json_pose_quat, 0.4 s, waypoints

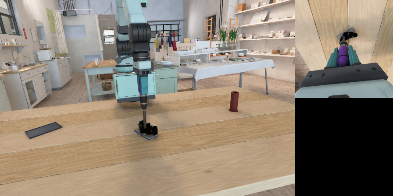R 449 -16 208, 0 0 -100, -99 -12 0, 30. Camera 1149 -133 392, -94 18 -29, 20 98 -6
{"arm": {"position": [0.449, -0.016, 0.208], "rotation": [0.000, 0.749, -0.662, 0.001], "gripper": 0.030}}

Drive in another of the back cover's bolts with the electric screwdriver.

{"arm": {"position": [0.449, -0.016, 0.209], "rotation": [0.001, 0.759, -0.652, 0.001], "gripper": 0.000}}
